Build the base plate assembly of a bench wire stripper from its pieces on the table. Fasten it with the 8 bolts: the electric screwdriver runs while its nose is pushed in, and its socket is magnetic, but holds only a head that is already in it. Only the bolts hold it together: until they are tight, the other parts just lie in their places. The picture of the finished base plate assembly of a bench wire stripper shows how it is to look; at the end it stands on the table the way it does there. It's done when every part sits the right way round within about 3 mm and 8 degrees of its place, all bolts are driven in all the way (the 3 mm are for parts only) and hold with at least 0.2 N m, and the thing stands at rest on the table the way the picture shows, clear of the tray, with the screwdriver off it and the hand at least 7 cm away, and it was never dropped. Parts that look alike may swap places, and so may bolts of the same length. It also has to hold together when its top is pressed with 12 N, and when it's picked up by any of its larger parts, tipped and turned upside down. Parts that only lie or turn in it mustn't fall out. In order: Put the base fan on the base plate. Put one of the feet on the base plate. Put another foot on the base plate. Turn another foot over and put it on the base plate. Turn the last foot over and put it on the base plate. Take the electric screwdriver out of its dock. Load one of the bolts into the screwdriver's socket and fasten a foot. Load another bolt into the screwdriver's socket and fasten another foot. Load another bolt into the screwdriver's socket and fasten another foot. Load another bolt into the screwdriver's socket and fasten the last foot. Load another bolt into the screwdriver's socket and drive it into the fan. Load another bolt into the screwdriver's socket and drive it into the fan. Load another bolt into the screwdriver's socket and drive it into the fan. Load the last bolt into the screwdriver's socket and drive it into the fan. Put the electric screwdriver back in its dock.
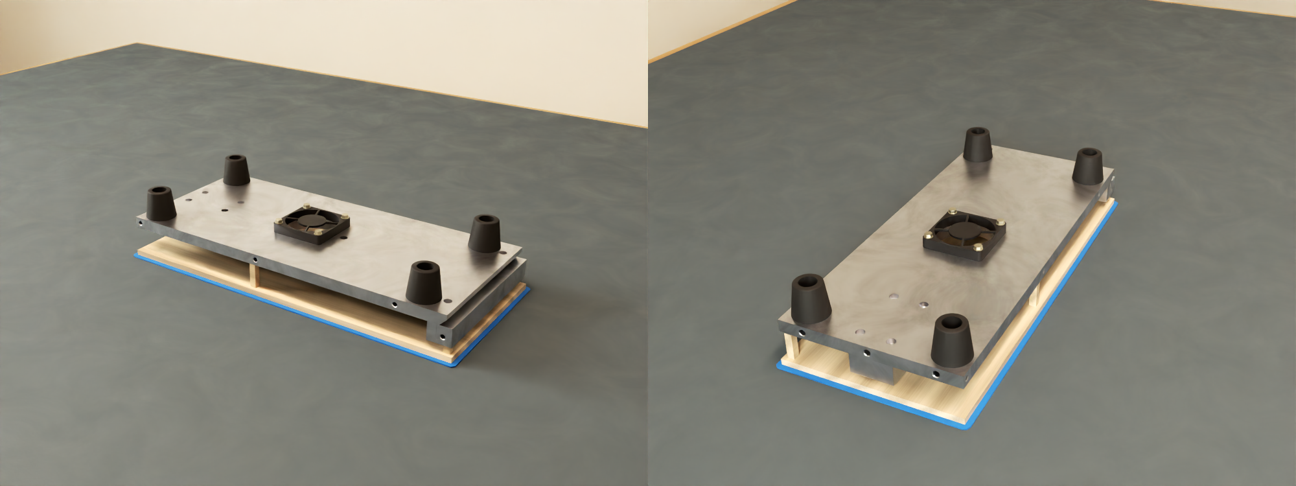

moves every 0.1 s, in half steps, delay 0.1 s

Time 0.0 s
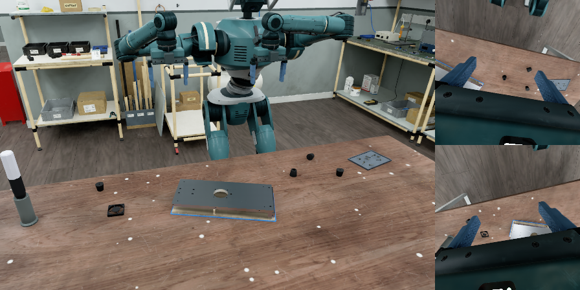C528 R456586530501600500596499529110e408563578 L547587552500600499596501530110e619539574

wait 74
B501497500
B503494500
B504490500
B506487500
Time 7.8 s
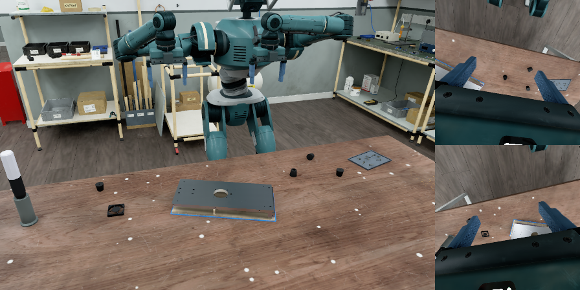C528 R455586529501600500596499529110e407563577 L546587551499600499596501530110e618539574

B507483500
B508480500
B509477500
B511474500
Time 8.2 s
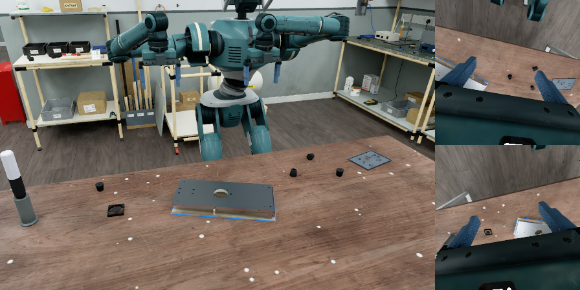C528 R450586525501600500596499529110e401563573 L541587546499600499596501530110e612539569

B512471500
B513469500
B514467500
B515465500
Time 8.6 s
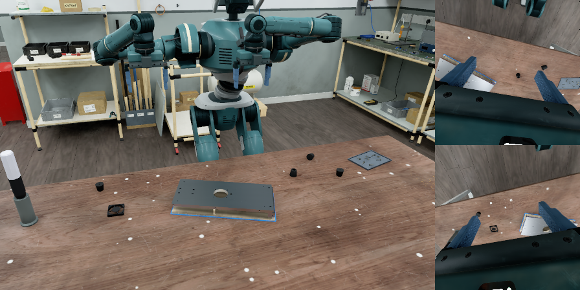C528 R440586517501600500596499529110e391563564 L531587538500600499596501530110e603539561

B515463500
B516462500
B516461500
B516461500
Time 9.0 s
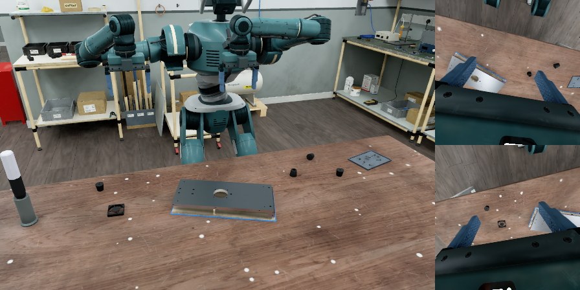C528 R427586506501600500596499529110e378563554 L518587527500600499596501530110e590539550

B517460500
B517460500
B517459500
B516460500
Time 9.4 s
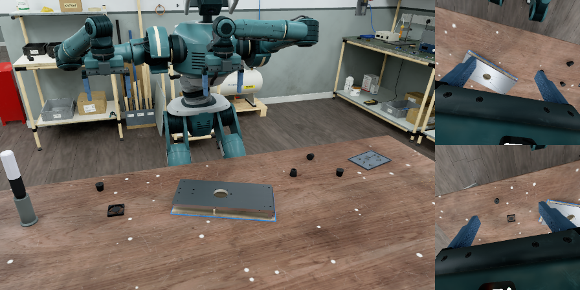C528 R412586493501600500596499529110e364563542 L502587514500600499596501530110e576539538

B516461500
B515463500
B515464500
B514467500
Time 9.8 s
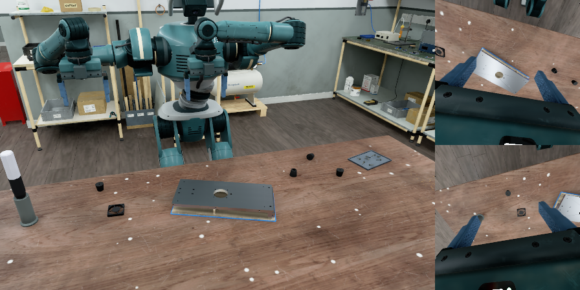C528 R399586483501600500596499529110e350563531 L490587504499600499596501530110e562539527

B514468500
B512470500
B511473500
B510475500
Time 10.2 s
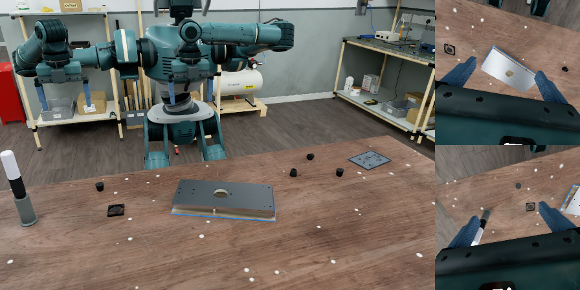C528 R387586472501600501596499529110e339563521 L477587494500600500596501530110e551539518

B509479500
B508482500
B507485500
B505488500
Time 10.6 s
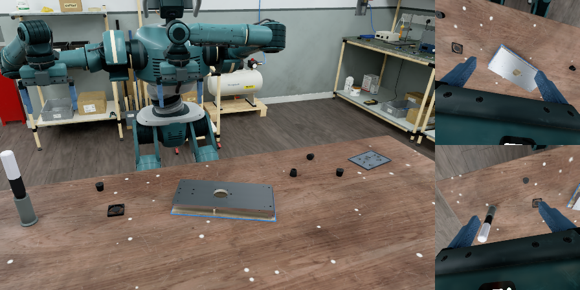C528 R379586466501600500596499529110e331563515 L470587488500600499596501530110e543539511

B503491500
B502495500
hold
hold
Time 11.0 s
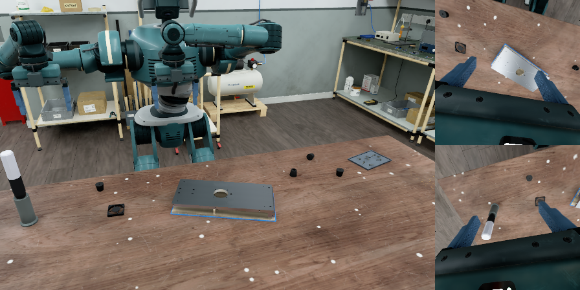C528 R377586464501600500596499529110e328563512 L467587486500600499596501530110e539539508

hold
hold
hold
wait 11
R504504499500504500460
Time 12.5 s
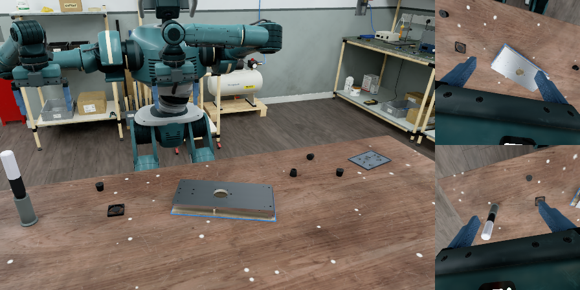C528 R377586464501600500596499529110e328563512 L467587486500600499596501530110e540539508

R509516495500512500460
R520530489500520500460
R531542484500530500500
R543554482500540500500
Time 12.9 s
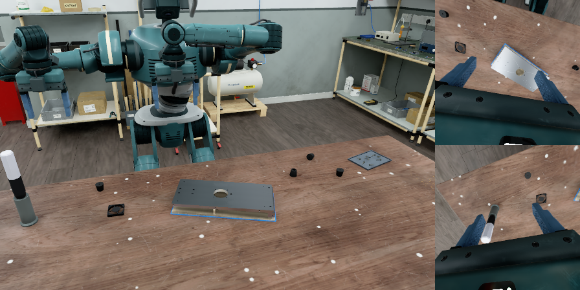C528 R379589463501600500598499521088e329564511 L467587486500600499596501530110e540539508

R549566482500550500500
R552572479500556500500
R555576476500560500500e526534464
R557576475499560498500
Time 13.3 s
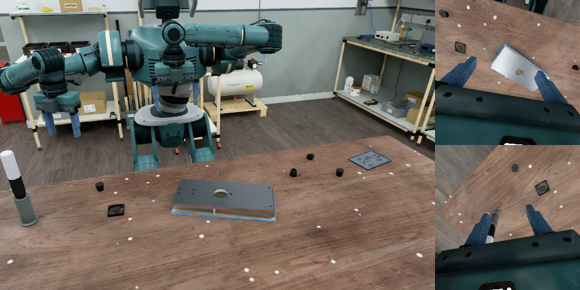C528 R390605459500600501598500481066e333573503 L467587486500600499596501530110e539539508

R557576473497560499500
R555580474500560500500
R555582474500560500500
R555582474498558501500
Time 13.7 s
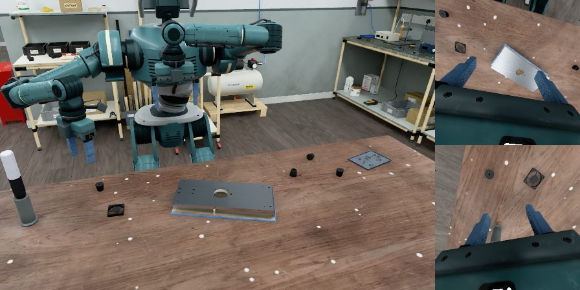C528 R401621453501600500581500441066e341582496 L467587486500600499596501530110e540539508

R553582477498558501500
R554580479499558498500
R557578475499560498500
R553570475498554501500
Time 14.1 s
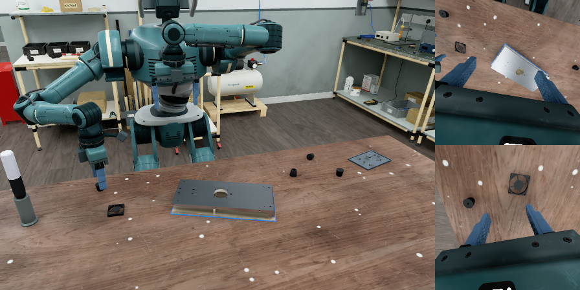C528 R413639449501600500549500413066e351593491 L467587486500600499596501530110e540539508

R542562480498544501500
R527556487498532501500
R513550494500516500500
R505536496499506498500
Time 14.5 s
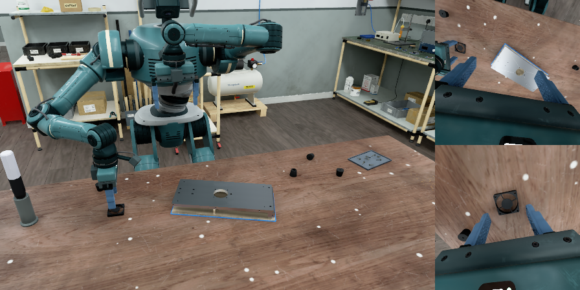C528 R420650446500600499523499403066e360602488 L468587486500600499596501530110e540539508

R500518500
R500504500
hold
hold
hold
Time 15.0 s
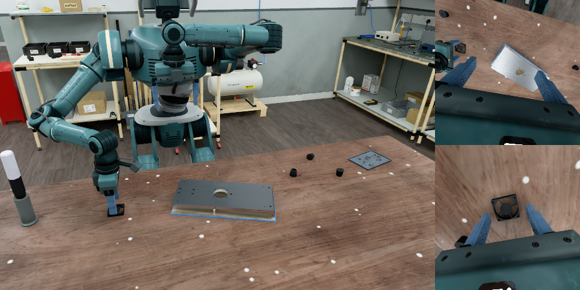C528 R421655445501600499520499402066e361603489 L467587486500600499596501530110e540539508

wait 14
R501504502
R503516503
R503526503501502502500
R503528503
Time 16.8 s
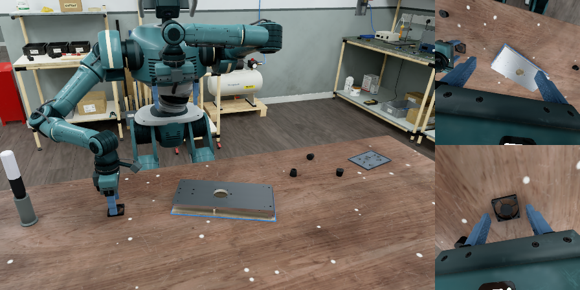C528 R421656446501600499520499402066e361604489 L467587486500600499596501530110e540539508

R501520502
R500510500
hold
hold
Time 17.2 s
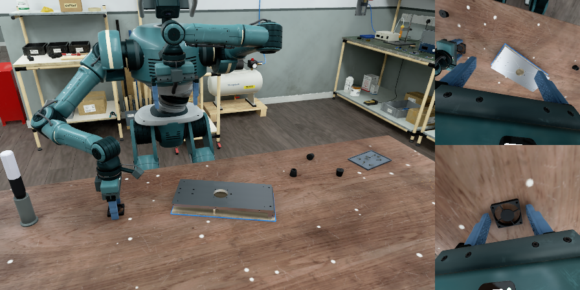C528 R421661446500600499519500402066e362605490 L467587486500600499596501530110e540539508

R500500500499500498460
R500500500499500498460
R500500500500500500460
R500498500500500500460
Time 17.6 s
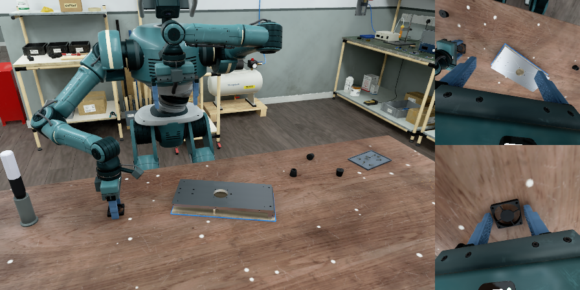C528 R421661446500600499519499402059e362605490 L467587486500600499596501530110e540539508

R500498500500500500490
R500500500500500500490
R500500500500500500490
hold
hold
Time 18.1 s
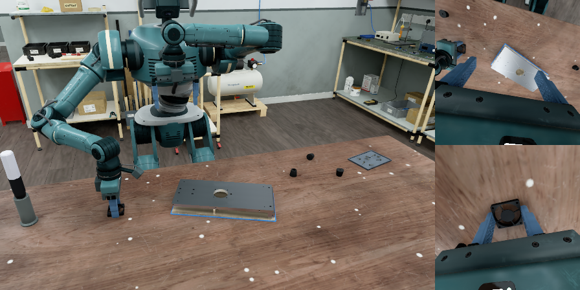C528 R421661446500600499519499402048e362605490 L467587486500600499596501530110e540539508

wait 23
R500492500
R502476499
R502458499
R500446500
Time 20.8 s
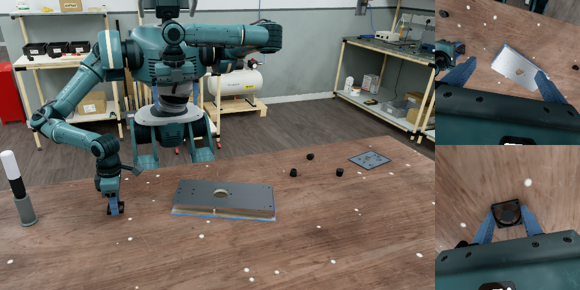C528 R422659446500600499519499402048e361604489 L467587486500600499596501530110e540539508

R498440501
R500436500
R503442501
R501454504
